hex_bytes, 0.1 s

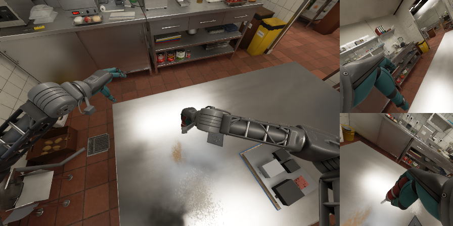R 80 527 253, -4 100 -6, -25 5 97, 26, tips 12 26 124, 21 68 126, 7 66 125, -10 43 56. L -225 369 350, 19 88 43, -34 47 -82, 96, tips 15 12 123, 21 -106 124, 4 -106 125, -13 -107 122. Base. Head 3 59. Camera 1472, 0 86 51, 100 0 0

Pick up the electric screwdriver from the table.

800800800800800800E1E800800800800800800800800800800800800800800800800800800000800800800800800800800800800800800800800800800800800
